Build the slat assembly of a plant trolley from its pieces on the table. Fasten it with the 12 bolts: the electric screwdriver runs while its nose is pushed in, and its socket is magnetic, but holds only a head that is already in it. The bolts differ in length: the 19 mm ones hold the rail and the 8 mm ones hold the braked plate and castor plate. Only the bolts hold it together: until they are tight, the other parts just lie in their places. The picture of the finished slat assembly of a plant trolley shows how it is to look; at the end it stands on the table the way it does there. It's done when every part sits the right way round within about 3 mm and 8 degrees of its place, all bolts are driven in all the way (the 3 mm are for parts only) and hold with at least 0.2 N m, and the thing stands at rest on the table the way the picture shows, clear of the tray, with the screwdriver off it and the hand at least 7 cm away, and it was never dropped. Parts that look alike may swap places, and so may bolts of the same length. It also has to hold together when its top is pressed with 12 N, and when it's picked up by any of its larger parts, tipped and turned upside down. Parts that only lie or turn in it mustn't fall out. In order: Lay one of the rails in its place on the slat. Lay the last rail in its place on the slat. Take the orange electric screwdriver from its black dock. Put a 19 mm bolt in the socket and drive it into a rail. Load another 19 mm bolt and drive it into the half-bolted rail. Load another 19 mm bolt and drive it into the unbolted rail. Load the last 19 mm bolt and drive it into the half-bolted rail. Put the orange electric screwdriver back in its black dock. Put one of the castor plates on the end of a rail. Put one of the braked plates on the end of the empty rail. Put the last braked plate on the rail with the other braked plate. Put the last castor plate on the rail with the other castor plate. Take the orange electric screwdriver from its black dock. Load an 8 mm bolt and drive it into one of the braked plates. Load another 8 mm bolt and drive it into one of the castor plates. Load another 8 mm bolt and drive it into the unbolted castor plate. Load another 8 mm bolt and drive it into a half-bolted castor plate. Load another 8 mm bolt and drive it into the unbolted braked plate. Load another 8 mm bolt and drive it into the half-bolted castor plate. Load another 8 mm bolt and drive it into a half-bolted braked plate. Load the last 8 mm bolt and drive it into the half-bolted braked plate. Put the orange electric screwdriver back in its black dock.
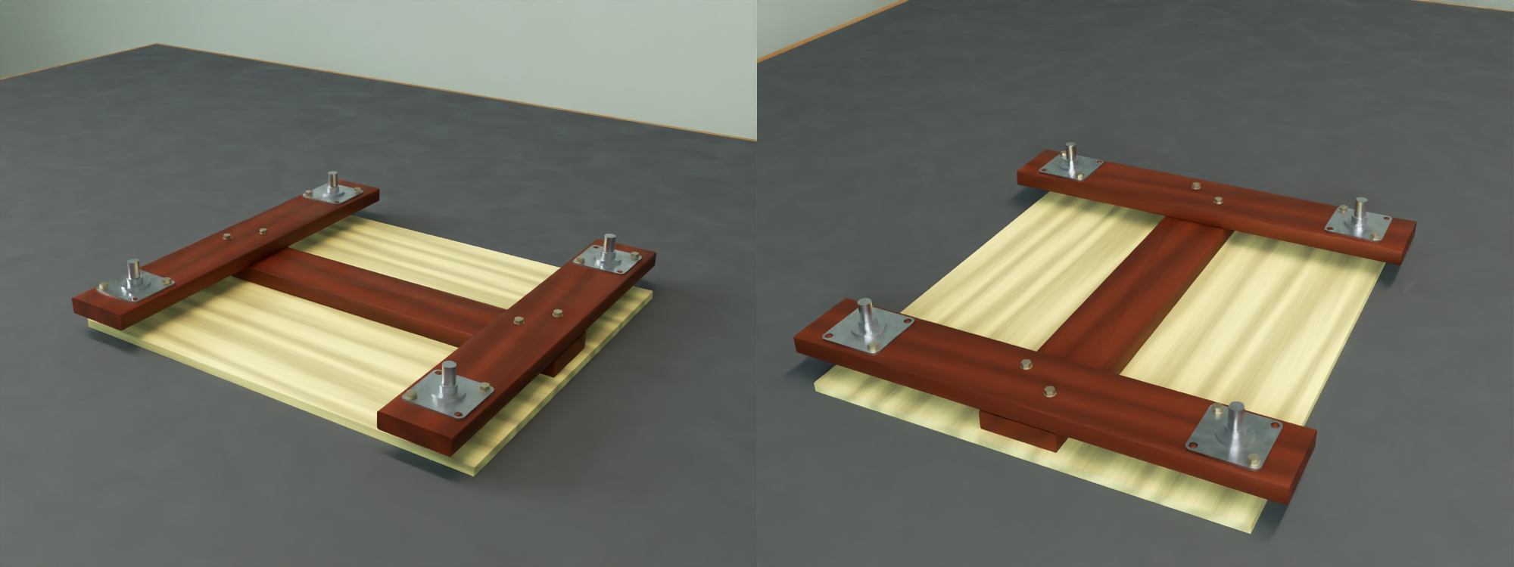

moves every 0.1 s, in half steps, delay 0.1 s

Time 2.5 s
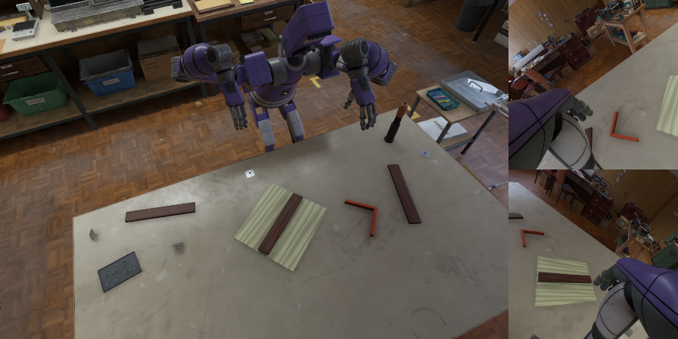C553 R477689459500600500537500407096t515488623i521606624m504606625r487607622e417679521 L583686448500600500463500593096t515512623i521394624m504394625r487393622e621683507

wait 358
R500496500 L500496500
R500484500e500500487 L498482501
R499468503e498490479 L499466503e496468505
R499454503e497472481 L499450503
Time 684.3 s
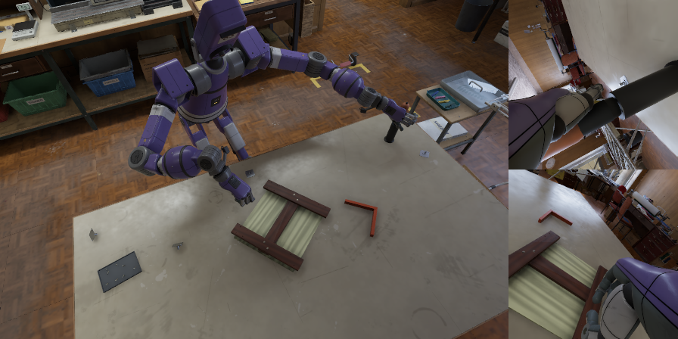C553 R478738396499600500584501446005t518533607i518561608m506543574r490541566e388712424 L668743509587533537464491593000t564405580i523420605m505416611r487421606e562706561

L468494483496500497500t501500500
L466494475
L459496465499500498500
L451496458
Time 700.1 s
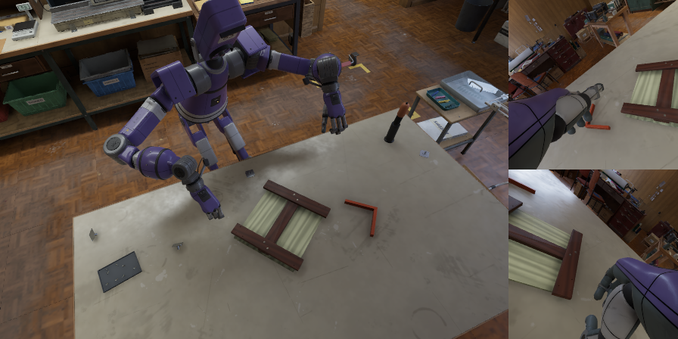C553 R449749388500600500562500422014t517526606i518568608m506543574r490541566e363703435 L564707458500600501470499596000t565404580i523419605m505416611r487421606e563701542

R405534473500532500500
R405530473500532500500
R401524471500532500500
R404516472500530500500
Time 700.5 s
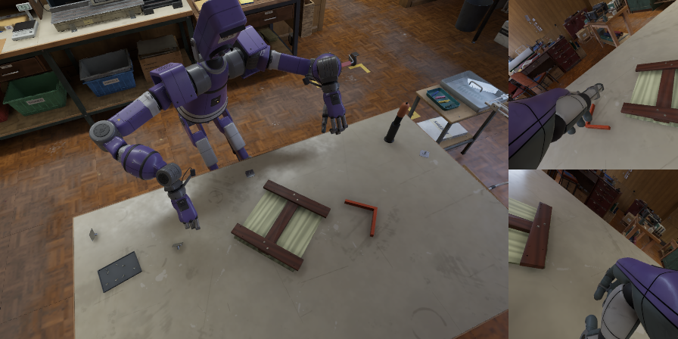C553 R428756382500600500542500409014t517526606i518568608m506543574r490541566e354691441 L564707458500600501470499596000t565404580i523419605m505416611r487421606e563701542

R405512473499530503500
R421516478499524503500
R437528483500518500500
R455536488500512500500
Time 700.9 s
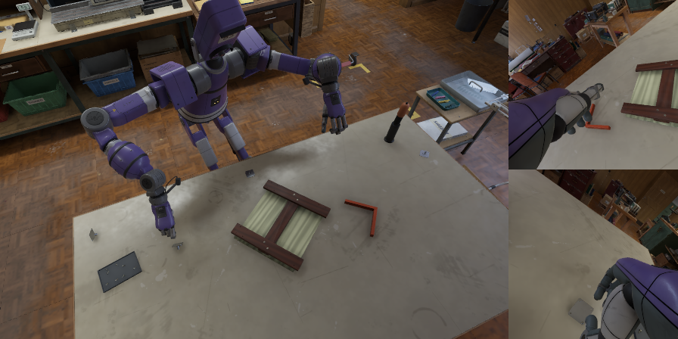C553 R409759377499600500523500403014t517526606i518568608m506543574r490541566e350680444 L564707458500600501470499596000t565404580i523419605m505416611r487421606e563701542

R468536490
R479530495500504500500
R487520498
R496512500
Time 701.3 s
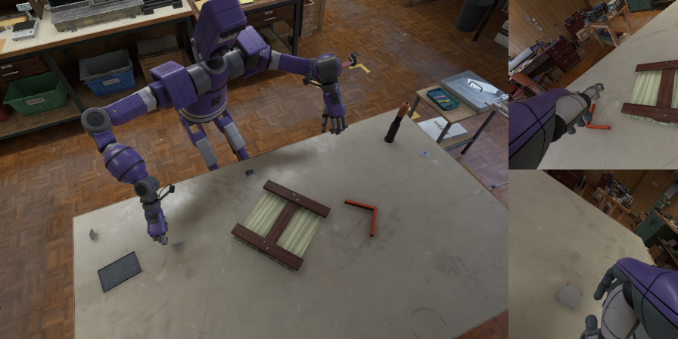C553 R401767374500600500517500401014t517526606i518568608m506543574r490541566e350681444 L564707458500600501470499596000t565404580i523419605m505416611r487421606e563701542

hold
hold
hold
hold
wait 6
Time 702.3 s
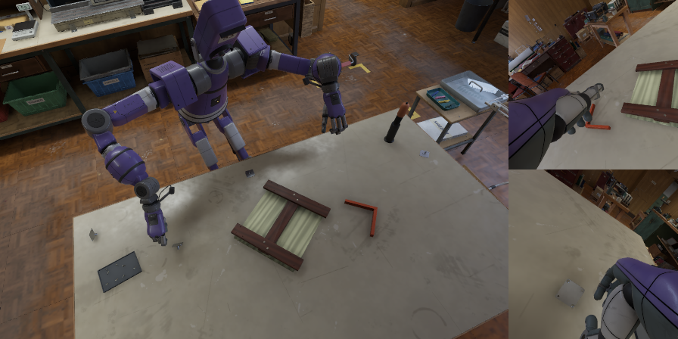C553 R401768374500600500517500401014t517526606i518568608m506543574r490541566e350681444 L564707458500600501470499596000t565404580i523419605m505416611r487421606e563701542

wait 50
R501500497
R506504495
R516506492
R527510483
R537516476
